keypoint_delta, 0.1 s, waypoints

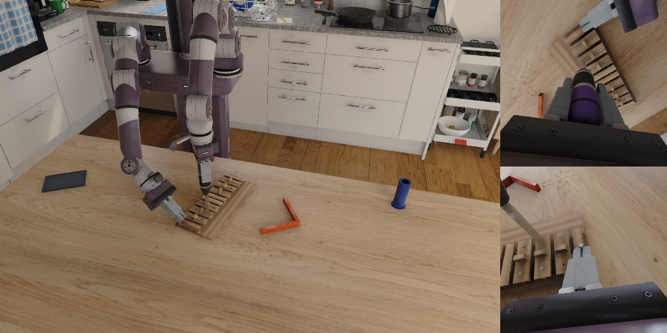R -224 838 896, 68 59 -43, -53 0 -85, 2. L -140 693 930, 0 100 0, -30 0 95, 35. Base. Camera 876, 0 58 81, 100 0 0

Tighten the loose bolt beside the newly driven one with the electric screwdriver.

R500505501497502498501502506 L500506500503501489496501507 B500499500
